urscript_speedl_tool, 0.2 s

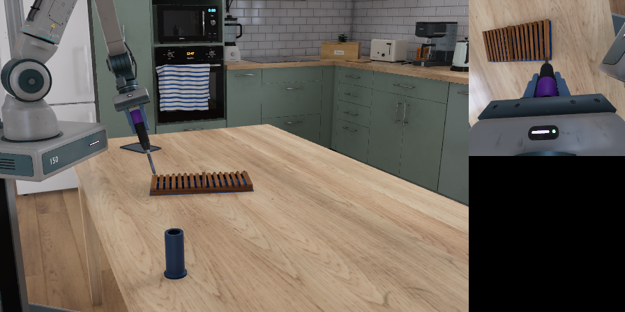R -304 341 1575, 30 92 -24, -95 26 -17, 31. Base. Camera 513, 0 27 96, 100 0 0

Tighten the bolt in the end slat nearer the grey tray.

speedl(in_tool([0.074, -0.066, 0.009, -0.43, -0.46, 0.02]), a=5)
rq_move(205)
set_base([0.000, 0.000, 0.00])
